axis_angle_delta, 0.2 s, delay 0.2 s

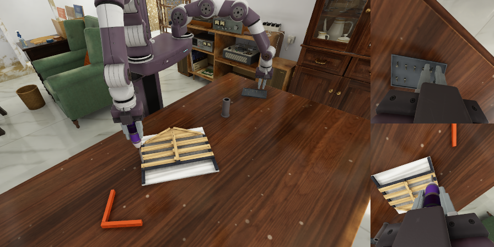R 300 -515 963, 1 -1 -100, -81 -59 0, 35. L 536 335 800, -3 16 -99, 98 21 1, 14. Base. Camera 753 -846 1423, -44 64 -63, 84 53 -5

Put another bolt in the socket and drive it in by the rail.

right position: -0.1 0.0 -0.6; rotation: -0.02 0.06 -1.00 0.5; gripper: 0.0
left position: 0.0 0.1 0.0
base: 0.0 0.0 0.0
